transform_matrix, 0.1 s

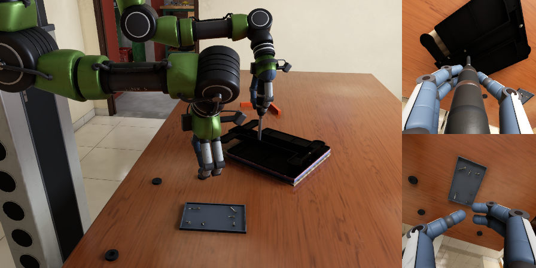R 402 -130 139, 0 0 -100, 50 -86 0, 9, tips 0 -14 130, 12 13 131, -12 13 131. L 505 236 156, -3 -1 -100, 42 -91 0, 20, tips 0 19 145, 12 -19 146, -12 -16 145. Base. Camera 518 -727 511, -18 89 -42, 98 20 -2
right matrix: 0.865 0.502 -0.002 0.402 0.502 -0.865 -0.003 -0.130 -0.003 0.002 -1.000 0.139; gripper: 0.009; thumb: 0.000 -0.014 0.130; index: 0.012 0.013 0.131; middle: -0.012 0.013 0.131
left matrix: 0.907 0.420 -0.030 0.505 0.420 -0.908 -0.010 0.236 -0.032 -0.003 -0.999 0.156; gripper: 0.020; thumb: 0.000 0.019 0.145; index: 0.012 -0.019 0.146; middle: -0.012 -0.016 0.145
base: 0.000 0.000 0.000

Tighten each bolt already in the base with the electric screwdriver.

right matrix: 0.865 0.502 0.000 0.401 0.502 -0.865 -0.003 -0.130 -0.002 0.002 -1.000 0.139; thumb: 0.000 -0.013 0.130; index: 0.012 0.012 0.131; middle: -0.012 0.012 0.131
left matrix: 0.907 0.419 -0.031 0.514 0.419 -0.908 -0.009 0.242 -0.032 -0.005 -0.999 0.182; gripper: 0.005; thumb: 0.000 -0.013 0.129; index: 0.012 0.008 0.134; middle: -0.012 0.006 0.135
